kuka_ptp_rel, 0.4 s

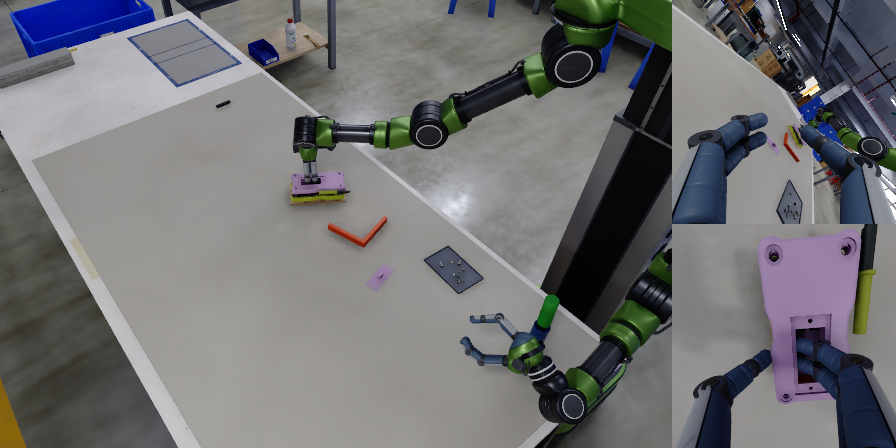R joints 46 46 40 -39 -80 -100, 479 -734 820, -3 3 -100, 52 85 1, 23, tips 0 -20 145, 12 20 146, -12 19 146. L joints 4 12 69 118 -102 39, 577 26 941, 40 -92 -1, -59 -26 76, 36, tips 0 27 146, 12 -26 147, -12 -26 146. Torso joints 596. Base. Camera 1222 373 1995, -42 -55 -73, -79 61 0

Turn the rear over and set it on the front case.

R: PTP_REL {A1 0.19, A2 0.46, A3 -1.26, A4 -0.08, A5 0.74, A6 0.37}
R: GRIP(7.5)
L: GRIP(35.6)
